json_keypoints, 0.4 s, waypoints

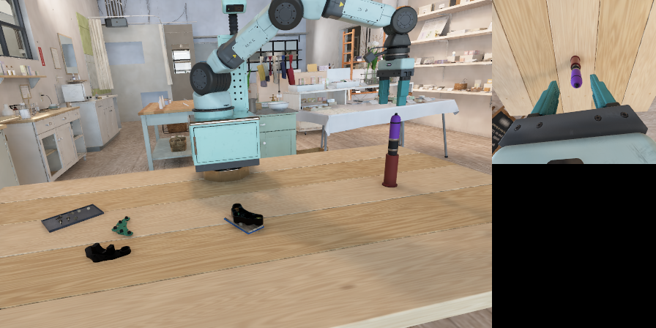R 326 495 284, 0 -1 -100, -99 -14 0, 60. Camera 1149 -133 392, -94 18 -29, 20 98 -6
{"arm": {"points": [325.7, 496.2, 404.3, 365.3, 501.0, 284.3, 286.1, 489.9, 284.3]}}

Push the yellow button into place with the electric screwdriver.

{"arm": {"points": [320.1, 519.4, 404.3, 360.0, 524.5, 284.4, 280.7, 513.6, 284.3]}}
